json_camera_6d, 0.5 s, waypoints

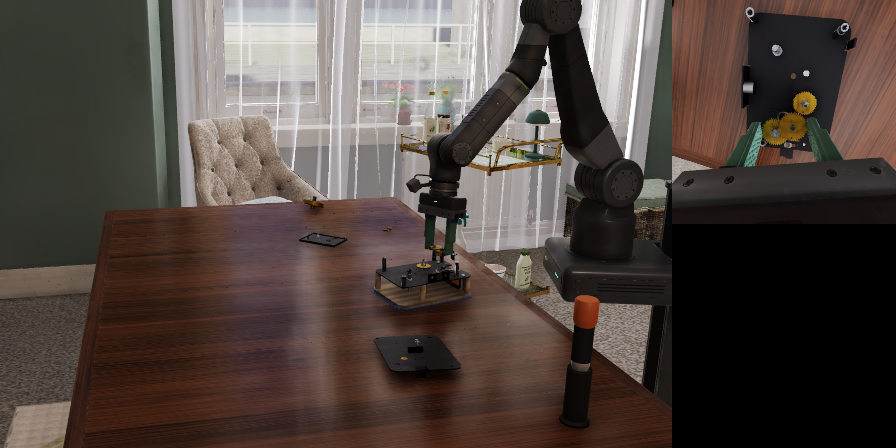R 238 52 1769, -6 99 16, -60 -16 79, 53. Base. Camera 1403, 1 -96 -27
{"arm": {"position": [0.238, 0.052, 1.769], "rotation": [-0.801, 0.049, -0.596, -0.596, -0.163, 0.787], "gripper": 0.053}, "base": [0.000, 0.000, 0.000]}

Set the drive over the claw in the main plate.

{"arm": {"position": [0.238, 0.058, 1.770], "rotation": [-0.806, 0.049, -0.589, -0.589, -0.164, 0.792], "gripper": 0.043}, "base": [0.000, 0.000, 0.000]}
